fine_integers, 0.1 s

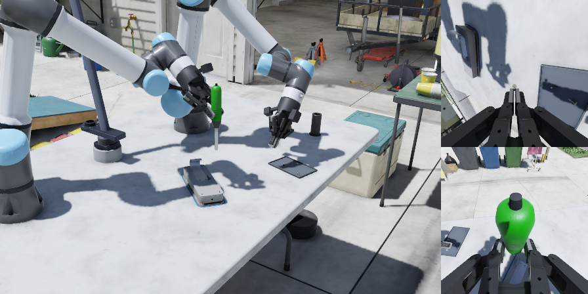R 431 41 262, 79 -12 -60, -15 -99 1, 31. L 519 290 102, -4 -59 -80, 27 77 -58, 2. Camera 1243 -1134 758, -51 76 -40, 83 56 2
43068,4147,26240,27397,-1950,13657,3140,51944,28999,10214,4191,29096,-9682,190

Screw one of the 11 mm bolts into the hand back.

43044,4157,26308,27389,-1951,13674,2169,51546,28164,10176,1833,29468,-10564,0
